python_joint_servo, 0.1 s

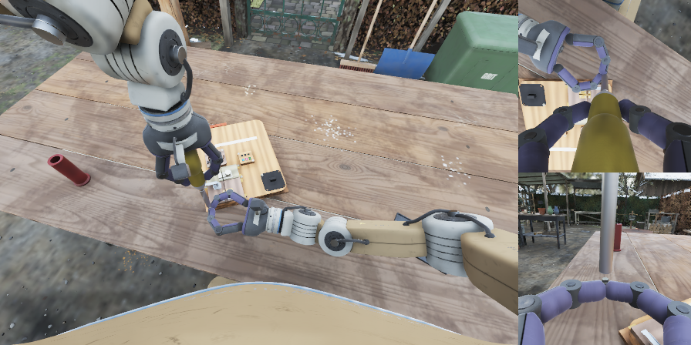R joints 37 17 -97 83 17 17 130, 308 124 99, 20 98 0, 98 -20 0, 0, tips 0 -6 129, 0 7 130. L joints 124 12 -105 117 -68 25 124, 307 118 245, -2 1 -100, -32 95 1, 22, tips 0 20 146, 0 -19 146. Torso joints 500. Base. Head 0 57. Camera 91 0 595, 54 0 -84, 0 -100 0
right.servo_j([0.647, 0.296, -1.699, 1.445, 0.301, 0.292, 2.270])
right.gripper.move(0.000)
right.move_thumb(0.000, -0.006, 0.129)
right.move_index(0.000, 0.007, 0.130)
left.servo_j([2.156, 0.214, -1.837, 2.048, -1.190, 0.440, 2.167])
left.gripper.move(0.022)
left.move_thumb(0.000, 0.020, 0.146)
left.move_index(0.000, -0.019, 0.146)
torso.move(0.500)
base.move(0.000, 0.000, 0.000)
head.move(-0.001, 0.994)

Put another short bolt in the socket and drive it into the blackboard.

right.move_thumb(0.000, -0.001, 0.125)
right.move_index(0.000, 0.001, 0.126)
left.servo_j([2.169, 0.205, -1.848, 2.029, -1.184, 0.455, 1.946])
left.gripper.move(0.007)
left.move_thumb(0.000, -0.010, 0.131)
left.move_index(0.000, 0.024, 0.117)
